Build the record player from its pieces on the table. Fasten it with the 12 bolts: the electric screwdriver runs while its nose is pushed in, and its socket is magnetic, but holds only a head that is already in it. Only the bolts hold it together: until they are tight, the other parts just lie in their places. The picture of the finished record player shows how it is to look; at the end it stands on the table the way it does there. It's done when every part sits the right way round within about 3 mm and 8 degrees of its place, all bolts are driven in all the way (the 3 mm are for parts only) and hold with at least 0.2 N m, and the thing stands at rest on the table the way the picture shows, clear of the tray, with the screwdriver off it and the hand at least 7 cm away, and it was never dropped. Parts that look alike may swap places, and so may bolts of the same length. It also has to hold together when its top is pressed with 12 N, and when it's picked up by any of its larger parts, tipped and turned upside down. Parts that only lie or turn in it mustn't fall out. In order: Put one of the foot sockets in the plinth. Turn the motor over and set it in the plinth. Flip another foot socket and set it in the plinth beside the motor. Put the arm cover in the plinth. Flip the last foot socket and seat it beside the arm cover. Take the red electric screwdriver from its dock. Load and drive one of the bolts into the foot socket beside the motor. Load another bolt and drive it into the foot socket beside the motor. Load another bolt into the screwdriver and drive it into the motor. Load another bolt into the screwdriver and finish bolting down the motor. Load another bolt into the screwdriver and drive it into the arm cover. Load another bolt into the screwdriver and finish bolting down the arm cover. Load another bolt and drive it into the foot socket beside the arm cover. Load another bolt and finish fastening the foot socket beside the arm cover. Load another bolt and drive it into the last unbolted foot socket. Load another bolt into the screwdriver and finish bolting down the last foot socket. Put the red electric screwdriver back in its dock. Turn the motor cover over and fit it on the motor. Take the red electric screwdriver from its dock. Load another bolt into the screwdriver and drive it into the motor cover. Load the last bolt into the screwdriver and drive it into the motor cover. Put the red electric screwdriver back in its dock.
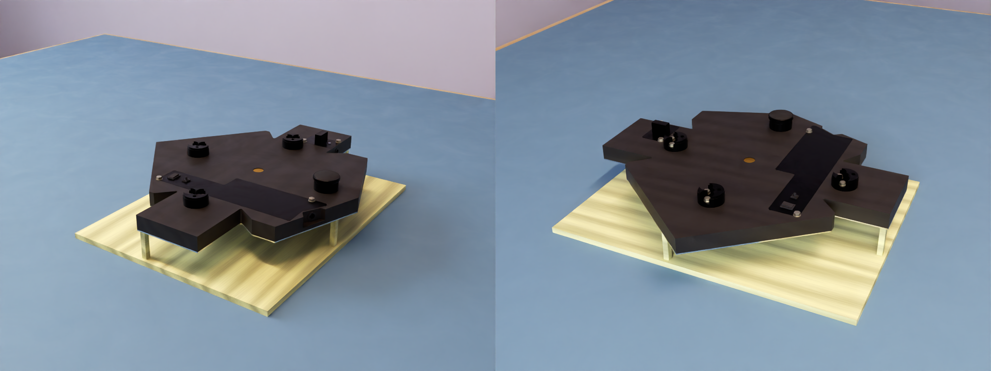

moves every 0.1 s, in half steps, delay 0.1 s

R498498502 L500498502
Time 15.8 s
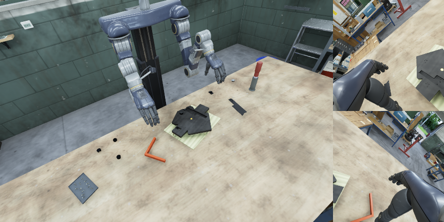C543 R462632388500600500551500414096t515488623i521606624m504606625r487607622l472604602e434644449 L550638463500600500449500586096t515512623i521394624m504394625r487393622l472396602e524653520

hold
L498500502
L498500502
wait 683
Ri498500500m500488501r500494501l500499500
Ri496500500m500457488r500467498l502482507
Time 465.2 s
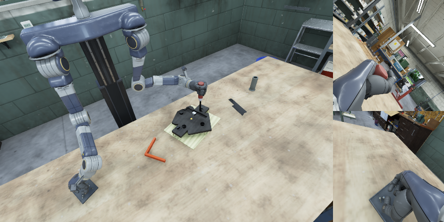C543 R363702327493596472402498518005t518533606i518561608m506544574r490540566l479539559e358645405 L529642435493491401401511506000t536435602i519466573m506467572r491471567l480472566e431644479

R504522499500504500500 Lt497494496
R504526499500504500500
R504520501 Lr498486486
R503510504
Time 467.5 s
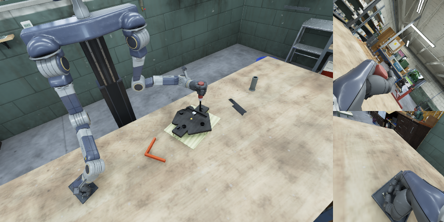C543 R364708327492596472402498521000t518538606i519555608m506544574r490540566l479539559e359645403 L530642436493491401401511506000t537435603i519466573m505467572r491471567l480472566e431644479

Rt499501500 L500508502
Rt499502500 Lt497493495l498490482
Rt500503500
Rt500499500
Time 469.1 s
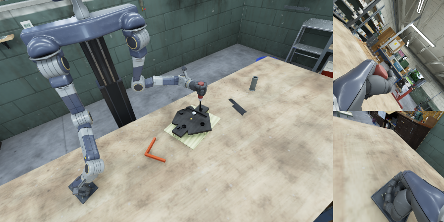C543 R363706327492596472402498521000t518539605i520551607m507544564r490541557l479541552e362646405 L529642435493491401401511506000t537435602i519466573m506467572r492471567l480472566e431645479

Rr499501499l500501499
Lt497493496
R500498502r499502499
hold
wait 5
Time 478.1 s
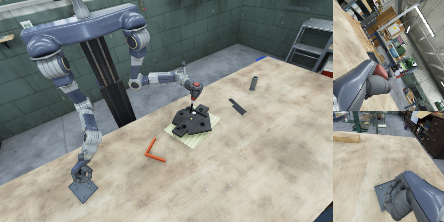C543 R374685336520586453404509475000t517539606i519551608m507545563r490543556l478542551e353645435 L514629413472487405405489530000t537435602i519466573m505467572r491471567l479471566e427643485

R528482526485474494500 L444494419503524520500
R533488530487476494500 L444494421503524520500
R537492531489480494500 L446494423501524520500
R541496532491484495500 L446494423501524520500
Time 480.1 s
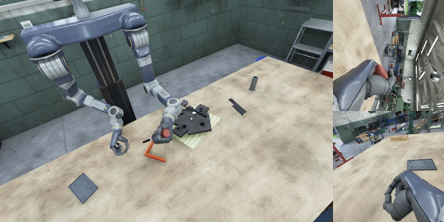C543 R422682370561564454437504422000t518538606i519551608m507545563r490543556l478542551e338638447 L467624347433456441467447578000t536435602i519466573m505467572r491471567l479471566e454646465

R545500532493486495500
R543500530493488497500
R537502529493488497500
R526502524495490497500
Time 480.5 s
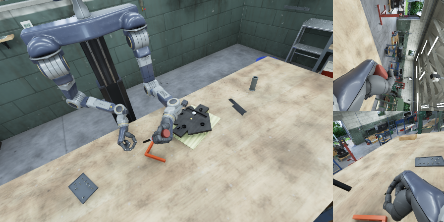C543 R432682377567560457445501416000t518538606i519551608m507545563r490543556l478542551e339640443 L468624346433456441467447578000t536435602i519466573m505467572r491471567l479471566e454646465

R517500518498494498500
R510498511 L498498502
R503498506500498500500 Lt497494496
R498500502
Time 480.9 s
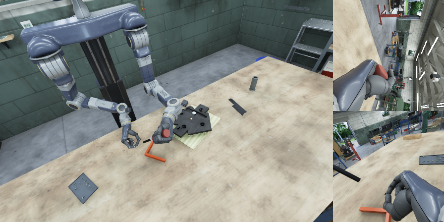C543 R435682379569559458448501415000t518538606i519551608m507545563r490543556l478542551e340641442 L468624347433456441467447578000t536435602i519466573m505467572r491471567l479471566e454646465

hold
Lt498494496
hold
Lm501489483
Li503492481
hold
Lr499486487
Ll500489481
hold
hold
Lm500489483
Ll499490482
Lt497494497
hold
hold
hold
hold
hold
hold
Ll499490482
Lt498494497
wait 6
Lt497494496
Lr498486487
Rt501504498
R500496500502498498500
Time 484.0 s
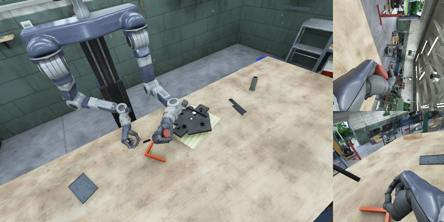C543 R435682379569559458448501415000t518538606i519551608m507545563r490543556l478542551e340641442 L468624347433456441467447578000t537435602i520466573m506467572r491471567l479471566e454646465

R504492497505492493500
R509488495512484486500
R514480488519476481500
R518476485523472476500
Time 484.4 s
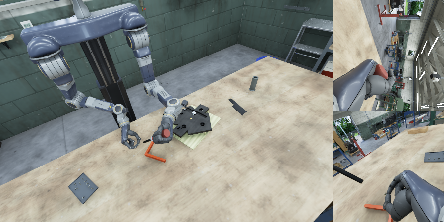C543 R437680378578556472459513410000t518538606i519551608m507545563r490543556l478542551e337639445 L468624347433456441467447578000t537435602i520466573m506467572r491471567l479471566e454646465

R518476485524470474500
R518478487523470474500e477504467
R520476487521472475500e471510440
R520476487517476479500 L498498500
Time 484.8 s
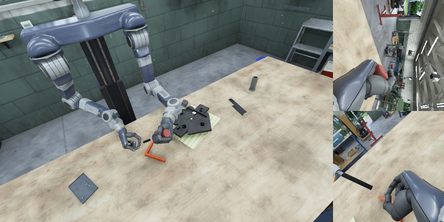C543 R443674376591542500484535408000t518538606i519551608m507545563r490543556l478542551e332639439 L468624347433456441467447578000t537435602i520466573m506467572r491471567l479471566e454646465

R516476487514482486500
R513482492509488491500
R508488499
R502494502
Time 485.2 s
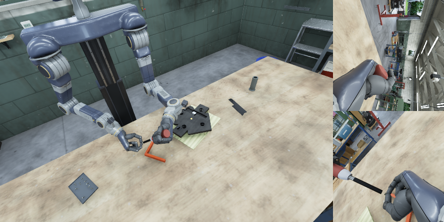C543 R446670374593534512496542409000t518538606i519551608m507545563r490543556l478542551e332640432 L468624346433456441467447578000t537435602i520466573m506467572r491471567l479471566e454646465

hold
hold
Li502491482
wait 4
Lt497494497
hold
hold
Rt500504498
hold
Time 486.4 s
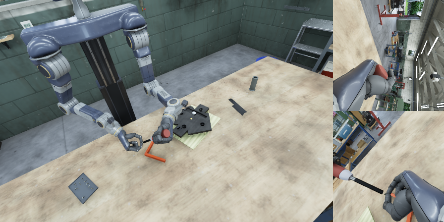C543 R446670374593534511496542409000t518538606i519551608m507545563r490543556l478542551e332641432 L468624346433456441467447578000t537435602i519466573m506467572r491471567l479471566e454646465

Lt497494496
hold
hold
Lr499486487
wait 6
Li503492481m500489484
hold
R500498500
R504494499
R506494501
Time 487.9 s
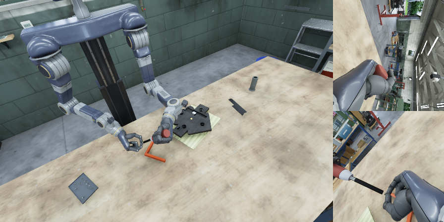C543 R446669374593534511496542409000t518538606i519551608m507545563r490543556l478542551e332641432 L468624346433456441467447578000t536435602i520466573m505467572r491471567l479471566e454646465

hold
hold
Lm500489483
hold
hold
hold
hold
Lt497495497
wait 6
Lr498486487
R500498500
R500496498 Lt498494497l499490481
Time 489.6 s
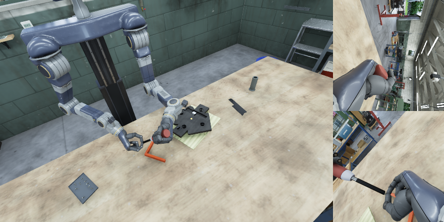C543 R447669374593534511496542409000t518538606i519551608m507545563r490543556l478542551e333641432 L468624346433456441467447578000t536435602i520466573m505467572r491471567l479471566e454646465

R500496498
hold
hold
hold
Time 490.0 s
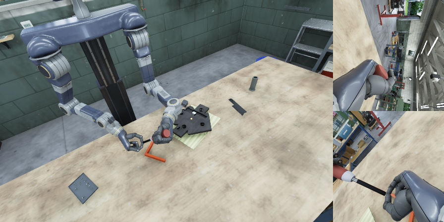C543 R447669373593534511496542409000t518538606i519551608m507545563r490543556l478542551e333641431 L468624346433456441467447578000t537435602i519466573m505467572r491471567l479472566e454646465

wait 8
Li502491481
hold
Lt497493496
R498500502
R498502502
R496504503
hold
Lm501489482
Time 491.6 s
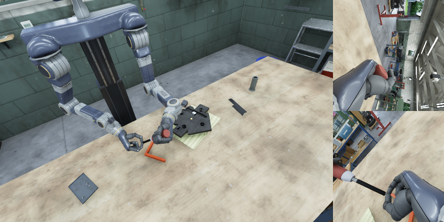C543 R447669373593534511496542409000t518538606i519551608m507545563r490543556l478542551e333641432 L468624346433456441467447578000t537435602i519466573m506467572r491471567l479472566e454646465

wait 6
Lr499485487l500489482
hold
hold
Lt497494496
hold
hold
Lm500489482l499490481
R499500504
R497502505 Li503491481
R493504505
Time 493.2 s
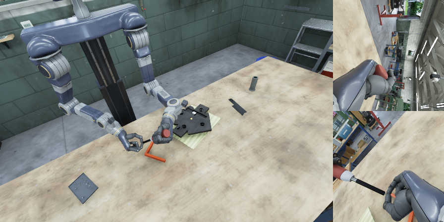C543 R447669373593534511496542409000t518538606i519551608m507545563r490543556l478542551e333641432 L468624346433456441467447578000t536434601i519466573m505467572r491471567l479472566e454646465

R493504505
R495502505t501506498
Rt500504499
Rt500504498m500500501r500500501
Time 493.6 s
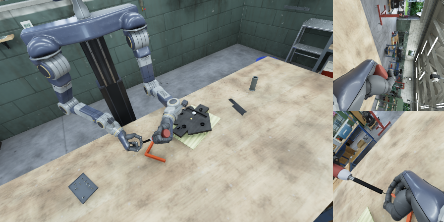C543 R446670374593534511496542409000t518539606i520550607m507545563r490543556l478542551e332640432 L468624346433456441467446578000t536434601i520466573m505467572r491471567l479472566e454646465

Rt501505498 Ll499490482
Rr500501500
Rm500500499r500500499 Lm500489483
Lr498486487
Rr500500499 Lt497495497
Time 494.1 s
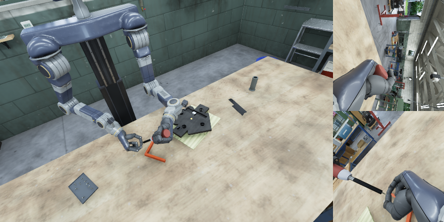C543 R446670374593534511496542409000t518540606i519550607m507545563r490543556l478542551e332640432 L468624346433456441467447578000t536434601i520466573m505467572r491471567l479472566e455646465

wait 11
Lt498495497
hold
hold
hold
hold
hold
hold
hold
hold
hold
Lt497494497
hold
Ll499489482
hold
hold
R498500502t500504498i500497498m500500501r500500501
R496502503t500500499i500502500m500499504r500498503l500499501
R497502505t500497500i499507501m500499509r500499505l501498505 L500496502
R497502505t500495501i499508501m500499507r500498505l501498508 L502494502
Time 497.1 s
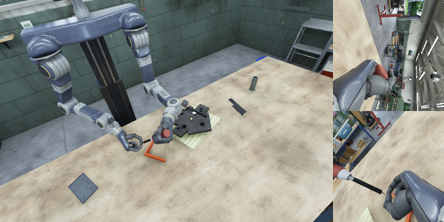C543 R445671374593534511496542409000t518540606i519552607m507543566r490541559l478540552e331640433 L468624346433456441467447578000t537435602i520466573m505467572r491471567l479471566e455646465

R495502505r500499504 L506490499
R489502506m500500502r500500502 L508490499
R481498505t500499500i500501500m500500502r500500502 L508490503500498498500
R470494504498498500500r500500502l500500501 L512490510499496496500
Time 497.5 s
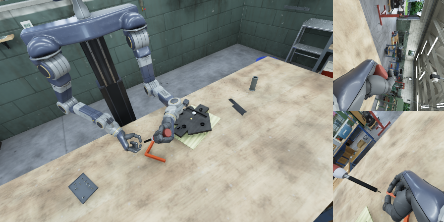C543 R443671375593534511496542409000t518535607i518558608m507543571r490541563l479539559e329639434 L470622346433456440466447578000t537435602i520466573m505467572r491471567l479471566e455646464

R473494510495492505500m499500502r500500502 L520494527501494492500
R487494520488484512500m499500502r500500502 L527496547500490488500
R511498533481476519500 L534500566497486482500
R537502545473468524500 L538504581497482478500
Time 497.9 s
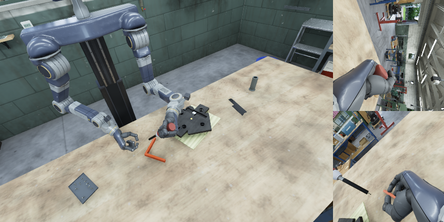C543 R440671379588544518503534406001t518535607i519559608m506543574r490541565l479539560e325638432 L475622355434461436456451575000t537435602i520466573m505467572r491471567l479471566e451647470

R559506554470462527500e534522459 L541508589496480476500
R569510557468458531500 L544508591496480476500
R576510560468458531500 L542508591496480476500
R578510561468458531500 L539508589496480476500
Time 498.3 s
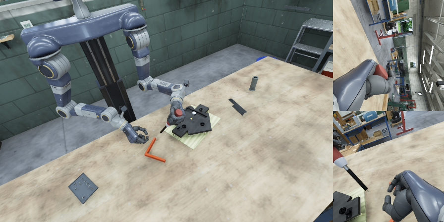C543 R454674392568567529527514405001t518535607i519559608m506543574r490541565l479539560e336643423 L485625375439471426436463568000t537435602i520466573m505467572r491471567l479471566e441646480

R574508562466458531500 L540508591495480477500
R570506560466458531500 L542508593495480477500
R570506560466458529500 L544508595496480476500
R572508562466458529500 L546508594496480474500
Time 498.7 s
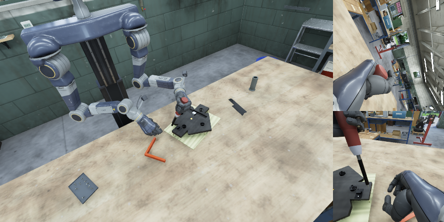C543 R470676405540587527555500417001t518535607i519559608m506543574r490541565l479539560e357647420 L495627394447479418421477557000t537435602i520466573m505467572r491471567l479471566e432644485

R572510564468460531500 L544508593496480474500
R574512564468460531500 L540510591496482476500m501489483
R570512560470460529500 L537512589496482476500
R559508558473466524500 L539512589496480476500
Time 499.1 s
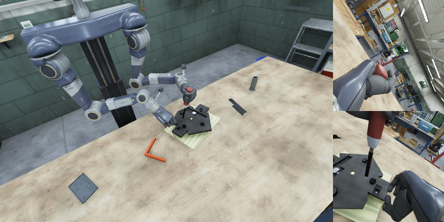C543 R485680418512599512578498438001t518535607i519559608m506543574r490541565l479539560e380644419 L505630414456486411411494545000t537435602i520466573m506467572r491471567l479471566e428643484

R543506546478474517500 L534514582495482479500
R529504530486482512500 L528518567495486481500
R514502514493490507500 L519522548498490486500
R503500506 L508522529501492490500
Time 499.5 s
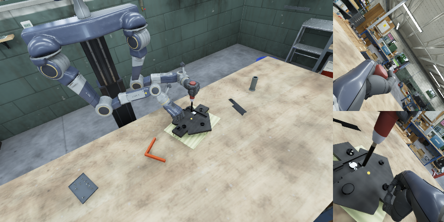C543 R492681425500600501587501450001t518535607i519559608m506543574r490541565l479539560e392639421 L513635429465489407406508534000t537435602i520466573m506467572r491471567l479471566e429644480

L500520516
L497514508
R498498500 L498506502m500489483
L498502500
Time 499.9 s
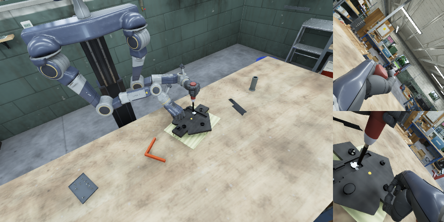C543 R492681425500600501587501451001t518535607i519559608m506543574r490541565l479539560e392639421 L513638431467490406406510532000t537435602i520466573m506467572r491471567l479471566e429644479

hold
hold
Lr499486488
Li502491482
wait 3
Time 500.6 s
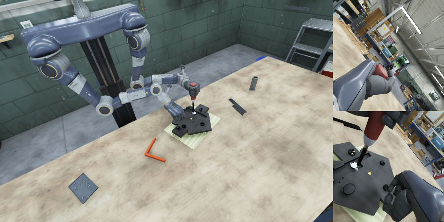C543 R493681425500600501587501450001t518535607i519559608m506543574r490541565l479539560e392639421 L513639431467490406406509533000t537435602i519466573m506467572r491471567l479471566e429644479

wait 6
Lm500489483
hold
Lr498486487
hold
hold
hold
hold
Lt498495497
hold
hold
hold
hold
hold
Lt497495497
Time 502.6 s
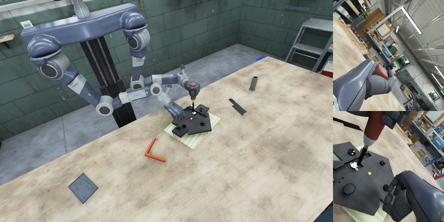C543 R493681425500600501587501450001t518535607i519559608m506543574r490541565l479539560e392639421 L513639431467490406406510533000t537435602i519466573m505467572r491471567l479471566e429644479

hold
hold
Li503492481
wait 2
L494500501500500498500
L494502501
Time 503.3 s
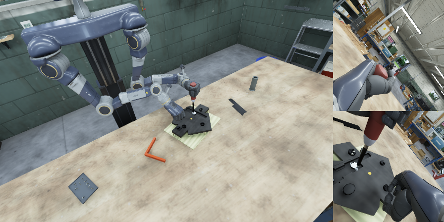C543 R493681425500600501587501450001t518535607i519559608m506543574r490541565l479539560e392639421 L513639431467489406406510532000t537435602i520466573m505467572r491471567l479471566e429644480

L494506501
L494510499
L496510501
L496506501
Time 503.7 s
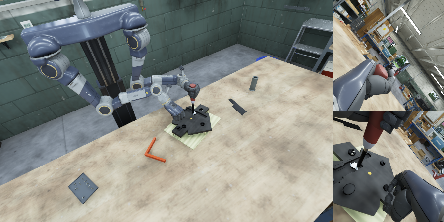C543 R493681425500600501587501450001t518535607i519559608m506543574r490541565l479539560e392639421 L513641431466489406406510533000t537435602i520466573m505467572r491471567l479471566e429644480

hold
Lr499485488
hold
hold
hold
L498498500
hold
hold
hold
hold
Lr498486487
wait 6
L496498501
L494500503
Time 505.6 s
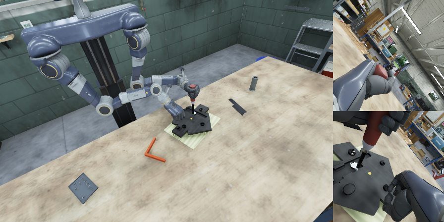C543 R493681425500600501587501450001t518535607i519559608m506543574r490541565l479539560e392639421 L513642431466489406406510533000t537435602i520466573m505467572r491471567l479471566e429644480

hold
hold
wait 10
L496496499
L494496499
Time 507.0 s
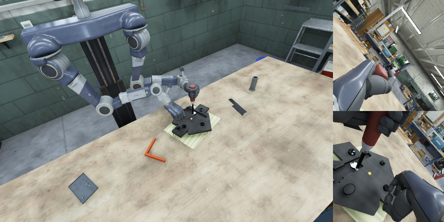C543 R493681425500600501587501450001t518535607i519559608m506543574r490541565l479539560e392639421 L512642431466489406406510533000t537435602i520466573m505467572r491471567l479471566e429644480

Li502491482
hold
hold
hold
hold
Lt497495498
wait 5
L498498500
L498500500
L498502500t498495496
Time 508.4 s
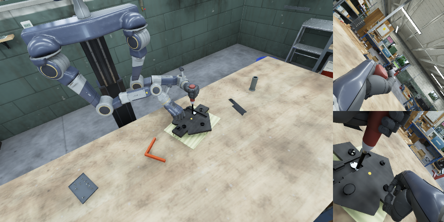C543 R493681425500600501587501450001t518535607i519559608m506543574r490541565l479539560e392639421 L512642431466489406406510533000t536435603i519466573m505467572r491471567l479471566e429644480

L498502500
Li503491481
L496498501
hold
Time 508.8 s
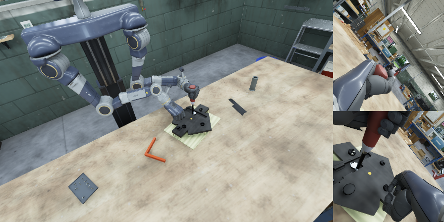C543 R493681425500600501587501450001t518535607i519559608m506543574r490541565l479539560e392639421 L512643431466489406406510533000t537435602i520466573m505467572r492471567l479471566e429644480

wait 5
Lt497495498r499485488
hold
hold
L496498501
L496500501
L496502501
L496502501
L496502501500500500500
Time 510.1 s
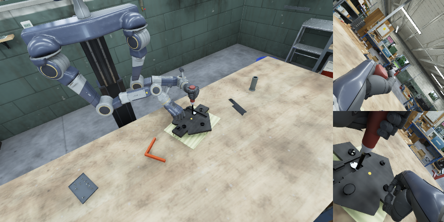C543 R493681425500600501587501450001t518535607i519559608m506543574r490541565l479539560e392639421 L512644431466489406406510532000t537435602i520466573m505467572r492471567l479471566e429644480

L496502501
L498502500498500500500r498486487
L498502498
L500502498
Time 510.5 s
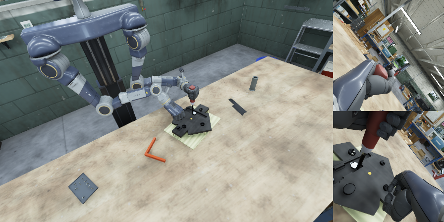C543 R492681425500600501587500450001t518535607i519559608m506543574r490541565l479539560e392639421 L512644431467489406406510532000t537435602i520466573m505467572r491471567l479471566e429644480

Lt497497498
hold
L496502503
L494502503t498498499
L492500501t498499500
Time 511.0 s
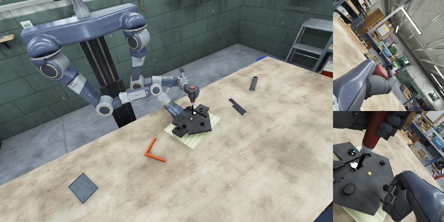C543 R493681425500600501587500450001t518535607i519559608m506543574r490541565l479539560e392639421 L512644431467489406406510532000t537435602i520466573m505467572r491471567l479471566e429644480

L494500499
L498502498
Lt498498499
hold
L496502501i502491482
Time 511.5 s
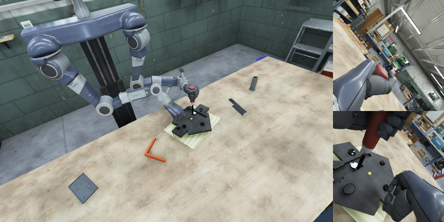C543 R493681425500600501587500450001t518535607i519559608m506543574r490541565l479539560e392639421 L512644431466489406406511532000t537437602i520466573m505467572r491471567l479471565e429644480

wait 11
L498500500
L500500502
hold
L498502502
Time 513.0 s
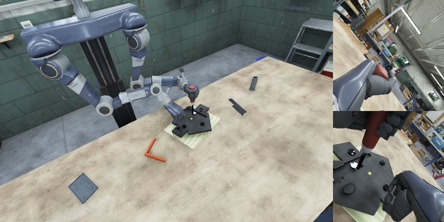C543 R493681425500600501587500450001t518535607i519559608m506543574r490541565l479539560e392639421 L512644431466489406406510532000t537437602i520466573m505467572r491471567l479471565e429644480

L496504503
L494504503
L494502501
hold
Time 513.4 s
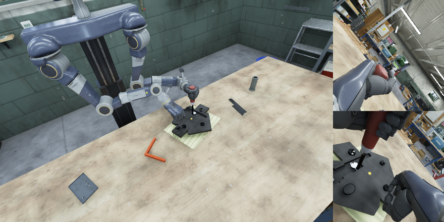C543 R493681425500600501587500450001t518535607i519559608m506543574r490541565l479539560e392639421 L512644431466489406406511532000t537437602i520466573m505467572r491471567l479471565e429644480

L496502499
L498502498
hold
L498500500
L498500502
hold
Lr499485488
Li501491482
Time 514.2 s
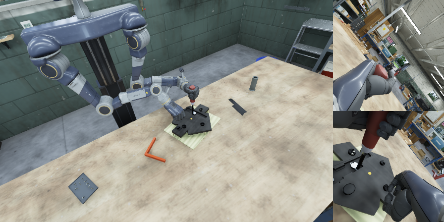C543 R493681425500600501587500450001t518535607i519559608m506543574r490541565l479539560e392639421 L512644431467489406406510532000t536437603i519466573m505467572r492471567l479471566e429644480

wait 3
Lt497497499
Li502491482
Lr498486488
Lt497496498
hold
Lt498498499
L498502502r498486487
L499502504
hold
L497502505
L495502505
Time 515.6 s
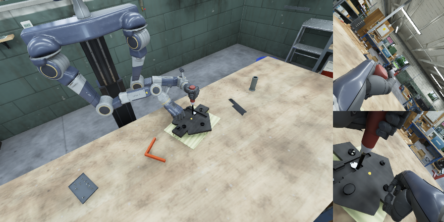C543 R493681425500600501587500450001t518535607i519559608m506543574r490541565l479539560e392639421 L512643431466488407406510532000t536437603i519466573m505467572r491471567l479471566e429644480

L494502503t498497498i503491482
L494502499
L496500499
L498500498t498498499
